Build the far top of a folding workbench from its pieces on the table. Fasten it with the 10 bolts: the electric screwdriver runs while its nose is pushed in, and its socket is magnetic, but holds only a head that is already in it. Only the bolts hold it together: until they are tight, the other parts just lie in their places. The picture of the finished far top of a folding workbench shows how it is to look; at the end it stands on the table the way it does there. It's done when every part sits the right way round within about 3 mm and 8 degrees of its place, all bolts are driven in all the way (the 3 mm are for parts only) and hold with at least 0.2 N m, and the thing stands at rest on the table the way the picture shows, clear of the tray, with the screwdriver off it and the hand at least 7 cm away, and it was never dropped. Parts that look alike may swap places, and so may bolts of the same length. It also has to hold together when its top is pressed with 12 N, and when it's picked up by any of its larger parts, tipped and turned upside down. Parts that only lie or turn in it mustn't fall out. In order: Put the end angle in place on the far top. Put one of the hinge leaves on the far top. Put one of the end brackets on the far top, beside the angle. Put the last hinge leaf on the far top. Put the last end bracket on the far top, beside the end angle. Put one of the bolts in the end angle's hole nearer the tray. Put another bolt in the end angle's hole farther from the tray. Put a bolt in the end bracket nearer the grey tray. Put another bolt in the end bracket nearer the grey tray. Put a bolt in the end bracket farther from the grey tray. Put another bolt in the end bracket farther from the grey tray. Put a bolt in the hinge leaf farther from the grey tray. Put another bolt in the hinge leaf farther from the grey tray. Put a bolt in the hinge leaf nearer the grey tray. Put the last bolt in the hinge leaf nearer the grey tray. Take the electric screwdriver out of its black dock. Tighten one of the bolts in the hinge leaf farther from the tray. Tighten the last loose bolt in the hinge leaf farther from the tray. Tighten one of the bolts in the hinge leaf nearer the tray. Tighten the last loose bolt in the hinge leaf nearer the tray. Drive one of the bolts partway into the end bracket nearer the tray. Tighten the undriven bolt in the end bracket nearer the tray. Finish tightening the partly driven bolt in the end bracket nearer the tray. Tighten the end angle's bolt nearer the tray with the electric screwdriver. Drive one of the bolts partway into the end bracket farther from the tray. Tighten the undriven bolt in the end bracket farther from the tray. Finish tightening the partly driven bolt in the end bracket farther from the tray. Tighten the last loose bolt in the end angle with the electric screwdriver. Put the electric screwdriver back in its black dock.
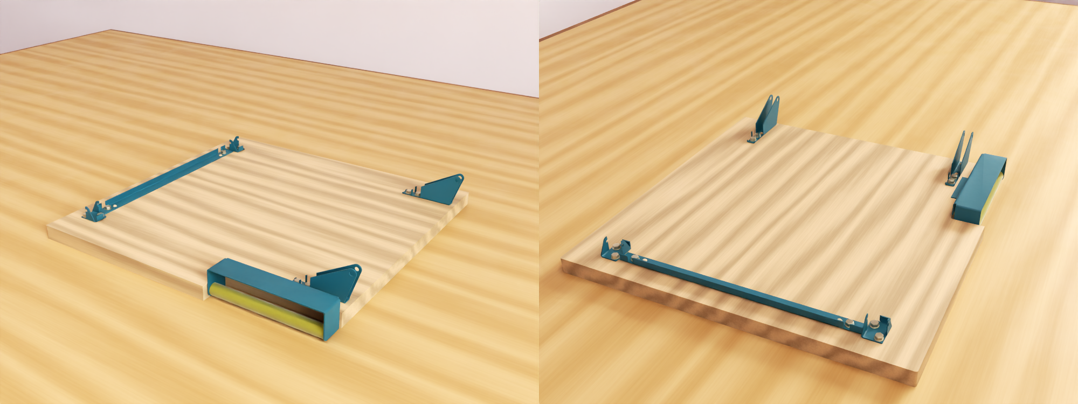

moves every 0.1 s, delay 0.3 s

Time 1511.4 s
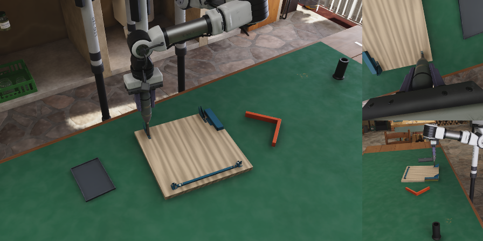C542 R472688471500600500408500460035e554616505

hold
hold
hold
hold
hold
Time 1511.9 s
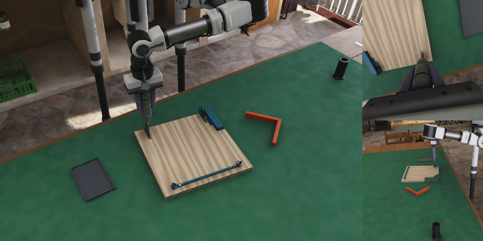C542 R472688471500600500408500460035e554616505

hold
hold
R500503500
R500504500
R500505500
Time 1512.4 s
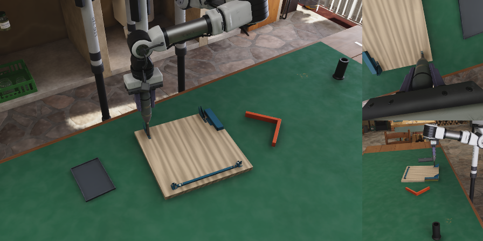C542 R472688471500600500408500460035e554616505

R500505500
R500506500
hold
hold
R500505500
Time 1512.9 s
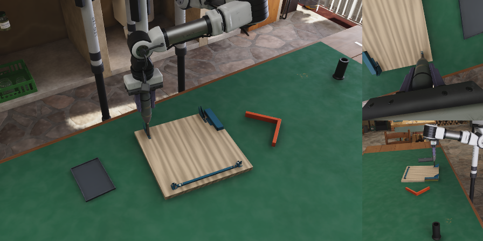C542 R472689471500600500408500460035e554617505

hold
hold
hold
hold
hold
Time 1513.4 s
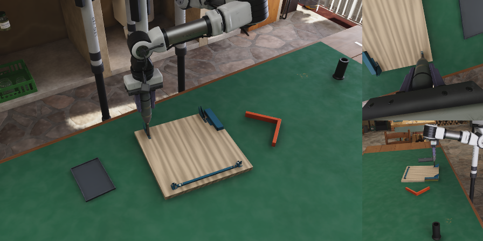C542 R472689471500600500408500460035e554617505

hold
hold
hold
hold
hold
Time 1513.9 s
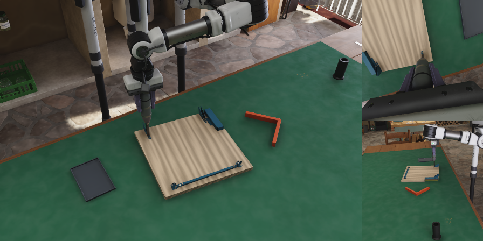C542 R472689471500600500408500460035e554617505

hold
hold
hold
hold
hold
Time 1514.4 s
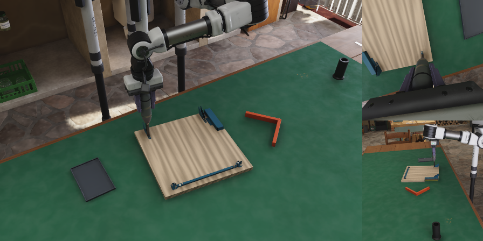C542 R472689471500600500408500460035e554617505

hold
hold
hold
hold
hold
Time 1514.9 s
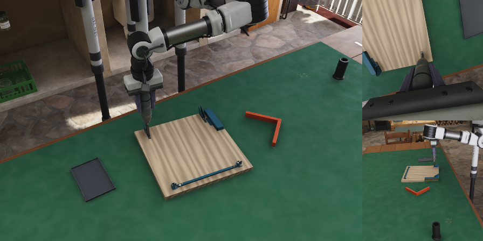C542 R472689471500600500408500460035e554617505

hold
hold
hold
hold
hold
hold
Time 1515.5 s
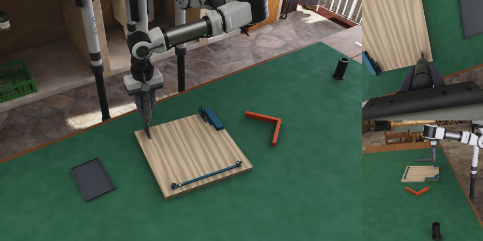C542 R472689471500600500408500460035e554617505

hold
hold
hold
hold
hold
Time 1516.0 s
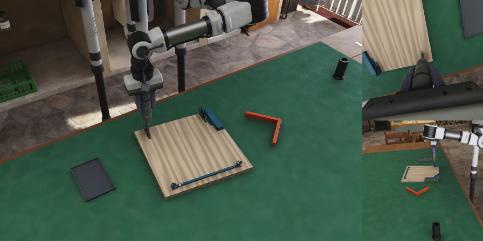C542 R472689471500600500408500460035e554617505

hold
hold
hold
hold
hold
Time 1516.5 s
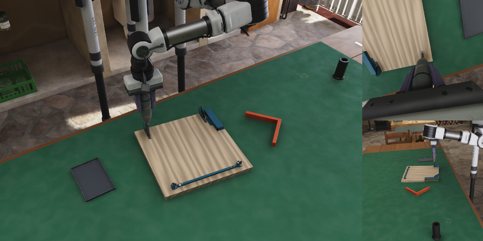C542 R472689471500600500408500460035e554617505

hold
hold
hold
hold
hold
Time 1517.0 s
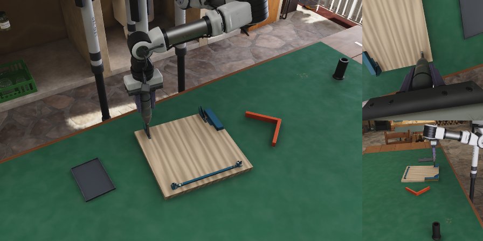C542 R472689471500600500408500460035e554617505

hold
hold
hold
hold
hold
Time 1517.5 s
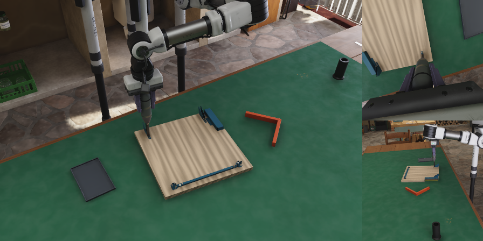C542 R472689471500600500408500460035e554617505

hold
hold
hold
hold
hold
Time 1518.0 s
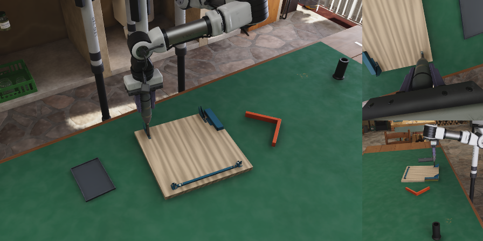C542 R472689471500600500408500460035e554617505

hold
hold
hold
hold
hold
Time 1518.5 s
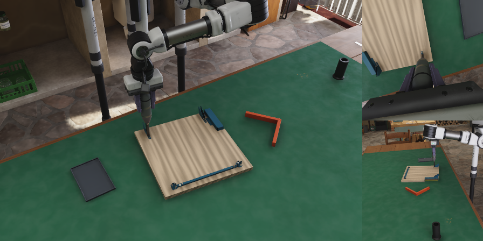C542 R472689471500600500408500460035e554617505

hold
hold
hold
hold
hold
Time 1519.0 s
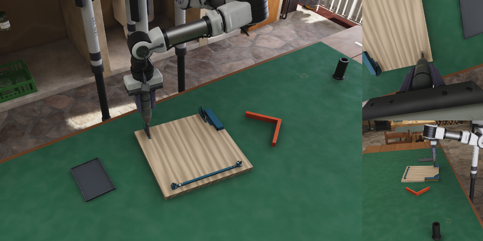C542 R472689471500600500408500460035e554617505

hold
hold
hold
hold
R500502500
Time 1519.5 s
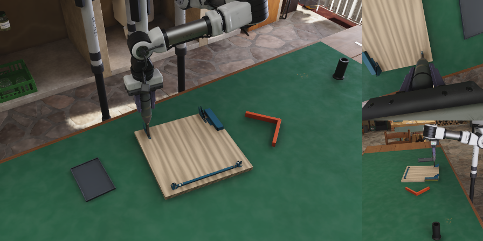C542 R472689471500600500408500460035e554617505

R500498500
R500496500
hold
R500498500
R500497500
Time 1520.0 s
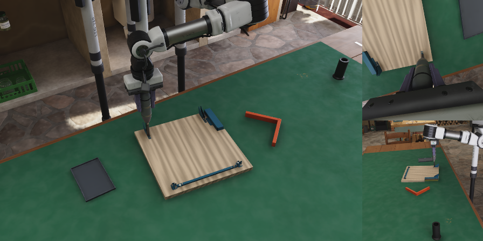C542 R472688471500600500408500460035e554617505

hold
hold
hold
hold
hold
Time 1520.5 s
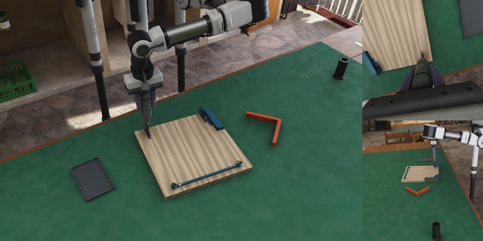C542 R472688471500600500408500461035e554616505

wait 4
R500496500
R500493500
R500488500
R500485500
R500484500
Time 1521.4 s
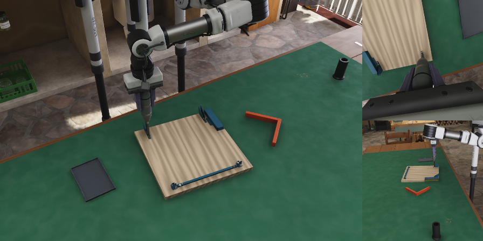C542 R472687471500600500408500461035e554616506

R500486499
R503486494
R506484486
R510486474
R514491464
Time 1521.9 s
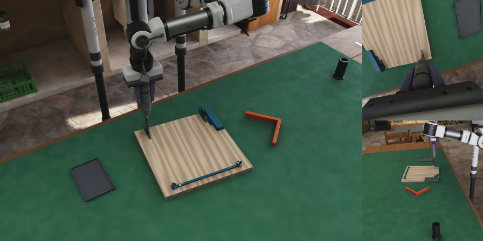C542 R472680471500600500408500461035e554613506

R517497457
R518499454
R518499453
R519499453
R519499453
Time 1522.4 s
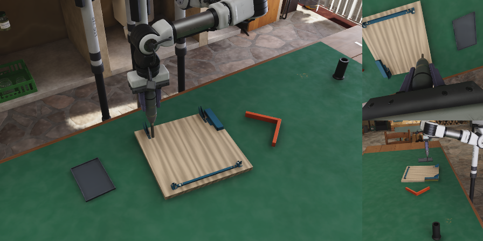C542 R478676454500600501408500460035e553613506

R519499453
R518500455
R518503458
R514508467
R510514478
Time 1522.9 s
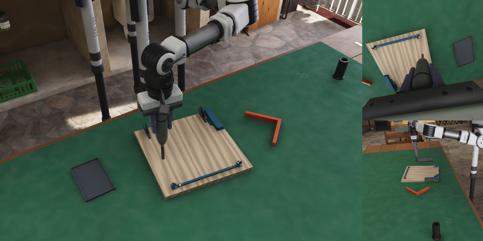C542 R488676431500600501408500460035e546617501

R505515488
R502512495
R500506499
hold
hold
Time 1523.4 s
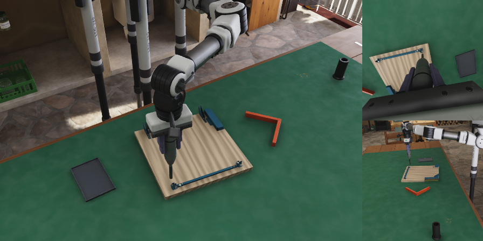C542 R493682418500600501408500461035e538623496

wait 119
R500500499
R500502497
R501504496
R502506496
R501506498
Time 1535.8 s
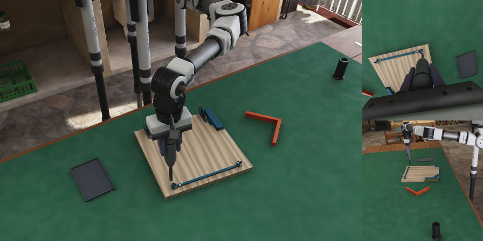C542 R493683418500600500408500460035e538624496

R500504499
R500501500
hold
hold
R500499500
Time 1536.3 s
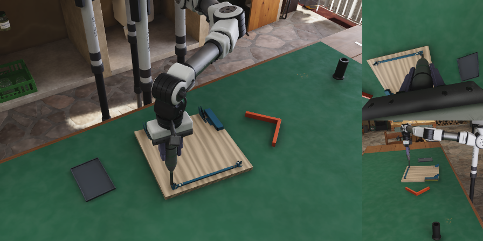C542 R493686416500600500408500461035e537625496

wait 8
R500500500
hold
R500501500
hold
hold
R500500500
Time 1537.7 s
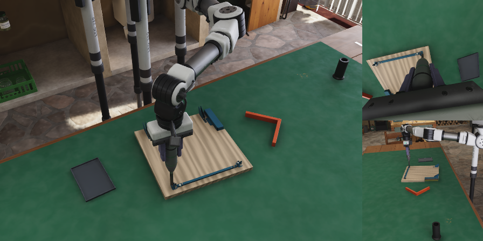C542 R493687416500600500408500461035e537626496

R500501500
hold
R500502500
hold
hold
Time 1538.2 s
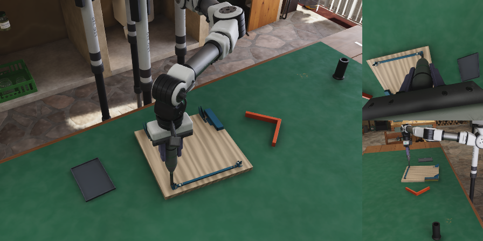C542 R494687416500600500408500460035e537626495

hold
hold
hold
hold
hold
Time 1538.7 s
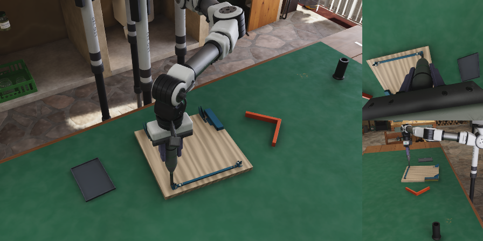C542 R493687416500600500408500461035e537626495

hold
hold
hold
hold
hold
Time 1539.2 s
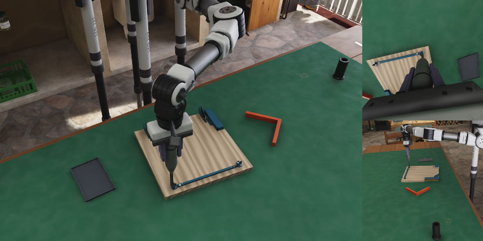C542 R493687416500600500408500461035e537626495

R500502500
R500504501
R500505501
R500505500
R500505500
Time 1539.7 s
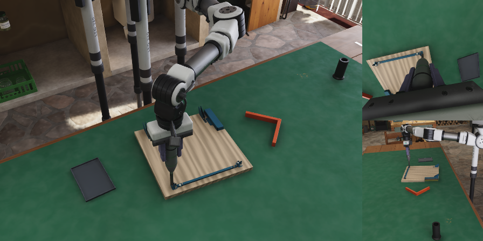C542 R493687416500600500408500460035e537626495

hold
hold
R500501500
R500499500
R500499500
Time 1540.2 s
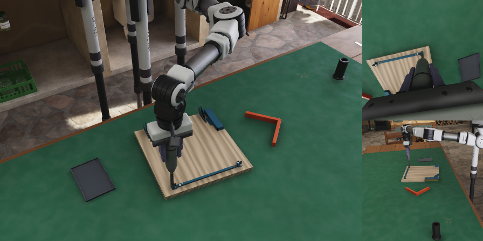C542 R493688417500600500408500460035e537626495

hold
hold
hold
hold
hold
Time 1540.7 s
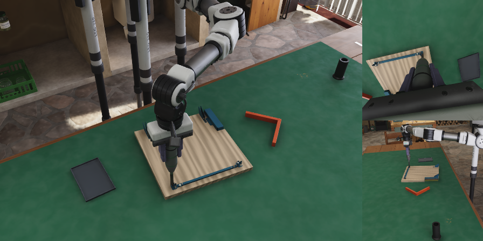C542 R494687417500600500408500461035e537626496

hold
hold
hold
hold
hold
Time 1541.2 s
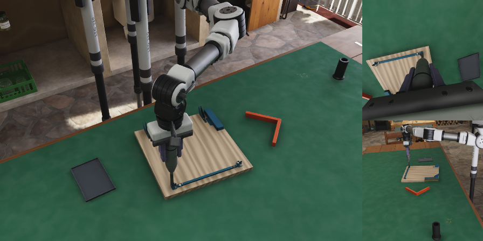C542 R494687417500600500408500461035e537626496

R500501500
R500503500
R500505500
R500507500
R500507500
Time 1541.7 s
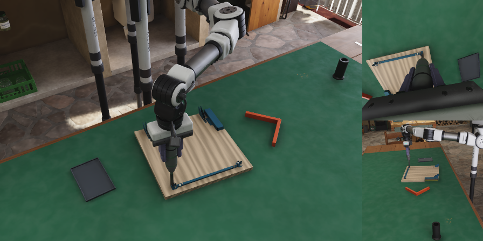C542 R494687417500600500408500461035e537626496

R500508500
hold
R500507500
hold
hold
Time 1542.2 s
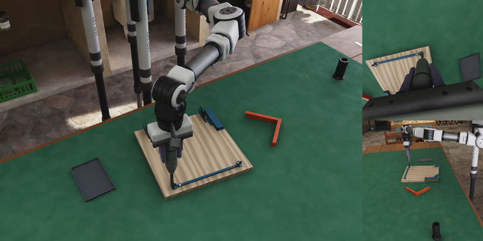C542 R494688417500600500408500460035e537627495

hold
hold
R500504500
R500499500
R500495500
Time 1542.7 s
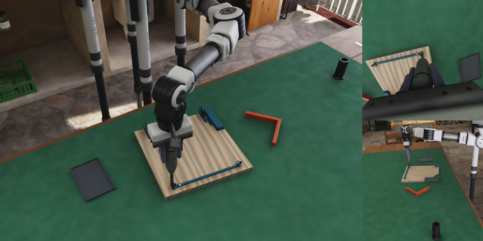C542 R494689417500600500408500460035e537627495

R500496500
R500497500
hold
hold
hold
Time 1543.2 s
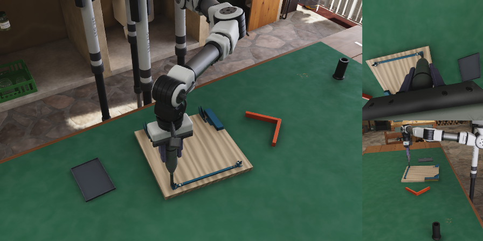C542 R494688416500600500408500461035e537626496

hold
R500497500
R500496500
hold
hold
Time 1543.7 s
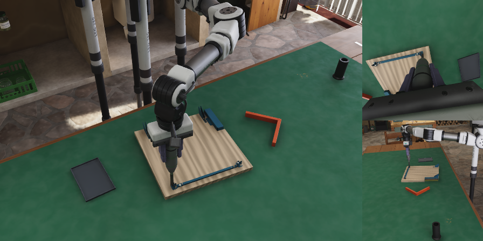C542 R494688416500600500408500461035e537626496

hold
hold
hold
hold
hold
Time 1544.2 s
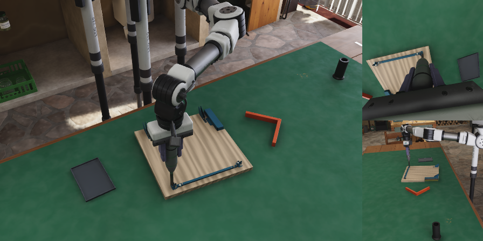C542 R494687416500600500408500461035e537626496

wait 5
R500497500
R500495500
R499492501
R499490503
R499490504
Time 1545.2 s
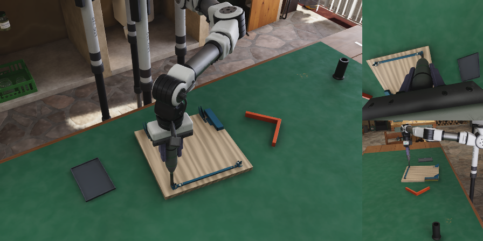C542 R494687416500600500408500461035e537626496

R499493504
R498496503
R499498501
hold
hold
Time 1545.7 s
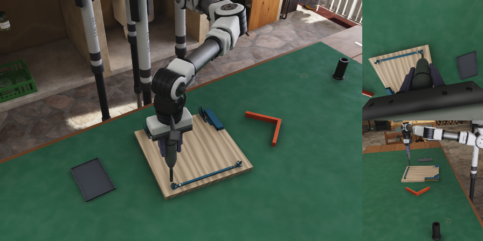C542 R493683418500600500408500460035e538624496

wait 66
R501499500
R504499498
R507499496
R507499496
R505499497
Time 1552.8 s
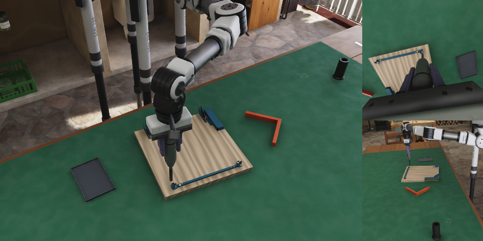C542 R493683418500600500408500461035e538624496

R503498498
hold
hold
hold
hold
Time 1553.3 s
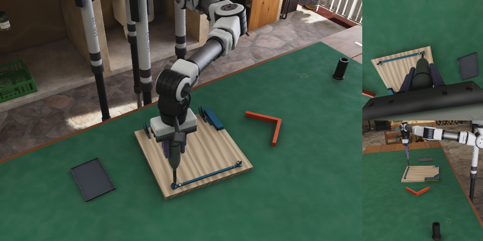C542 R496683416500600500408500460035e538624496

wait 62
R500500500
R501502499
R501505498
R501507497
R501507498
R501504499
R500502500
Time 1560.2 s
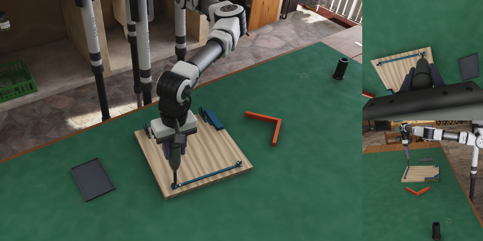C542 R496685415500600500408500461035e537625496

R500501500
hold
R501500501
hold
R500500502
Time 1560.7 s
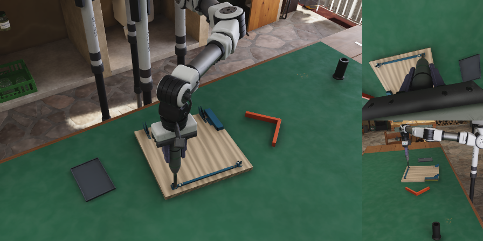C542 R496687415500600500408500461035e537626496

hold
hold
hold
R500499501
R500499500
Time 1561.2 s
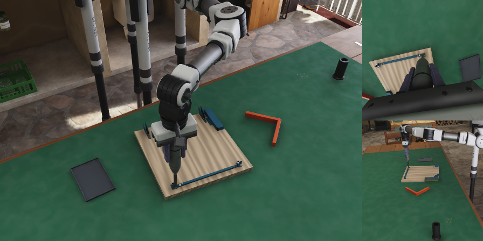C542 R496687415500600500408500460035e538626496

R500500499
R500501498
R500500498
hold
R500500499
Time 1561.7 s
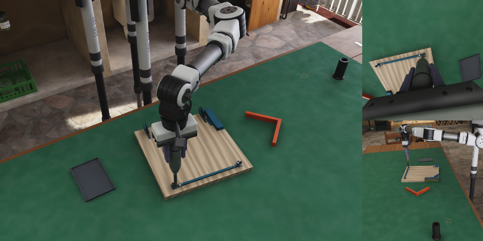C542 R496687415500600500408500461035e537626496

R500499498
R500499498
R500499498
hold
R500497500
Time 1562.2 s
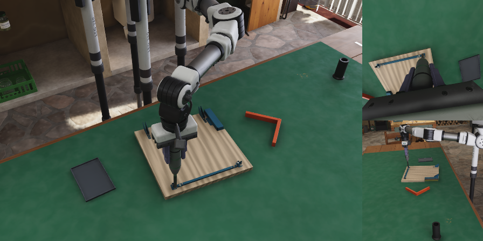C542 R496687414500600500408500460035e536626495

R500495500
R500492501
R499490504
R499490506
R498493506
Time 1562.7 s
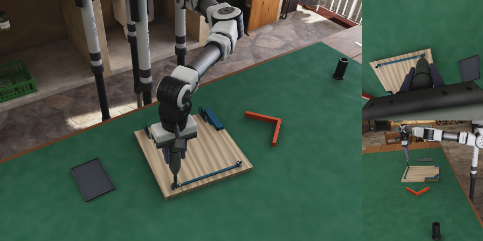C542 R496686414500600500408500460035e536626495

R498496504
hold
hold
hold
hold
